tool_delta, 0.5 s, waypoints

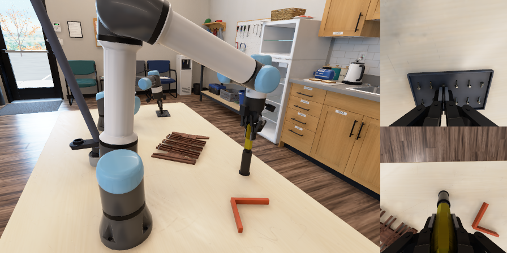R 251 332 780, 0 100 0, 36 0 -93, 29. L -202 491 1534, 17 98 4, -20 0 98, 2. Camera 521, 1 37 93, 100 -3 0

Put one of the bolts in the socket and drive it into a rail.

R500500483501500498490 L500501487500500499498
